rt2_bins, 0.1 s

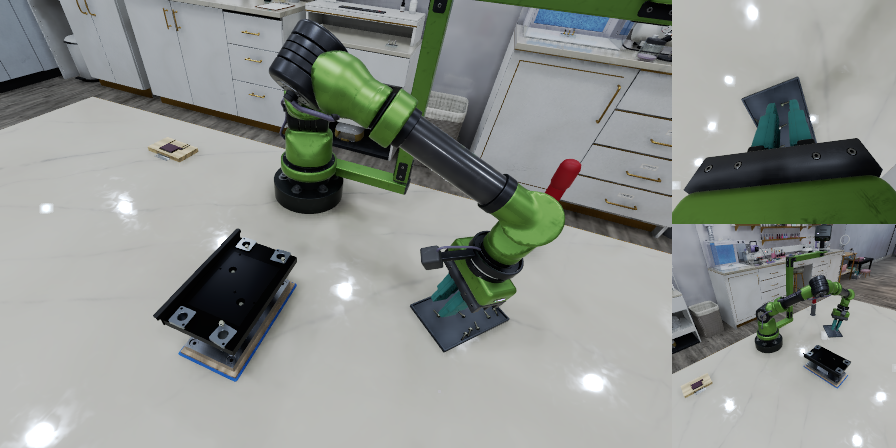R 234 365 53, -8 -19 -98, -76 -62 18, 18. Camera 607 294 500, -70 -25 -67, -38 92 6

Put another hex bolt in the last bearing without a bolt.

0 128 128 127 131 130 142 207
